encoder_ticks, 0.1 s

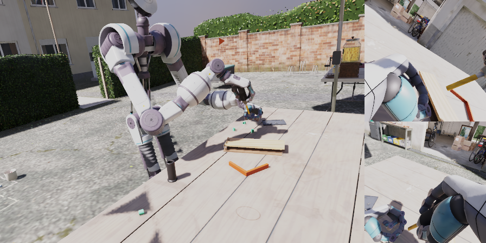R joints 40 12 -50 115 19 -83 57, 562 186 1023, -3 37 -93, 98 19 4, 25, tips 22 36 153, 33 80 153, 8 82 153. L joints 0 28 4 98 91 -47 7, 570 257 870, 11 -92 -37, -99 -13 2, 0, tips 25 -51 133, 28 -64 134, 9 -56 79. Torso joints 568. Base. Camera 1133 -1066 1352, -61 73 -31, 78 61 -11
2507,2181,1479,3357,2261,1099,2698,25,22,36,153,33,80,153,8,82,153,2045,2363,2094,3159,3089,1511,2128,0,25,-51,133,28,-64,134,9,-56,79,568,0,0,2048

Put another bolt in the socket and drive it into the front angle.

2506,2211,1505,3389,2291,1085,2687,10,24,62,145,31,69,150,8,67,146,2045,2363,2094,3159,3088,1511,2129,0,25,-55,131,29,-62,133,9,-56,79,568,0,0,2048
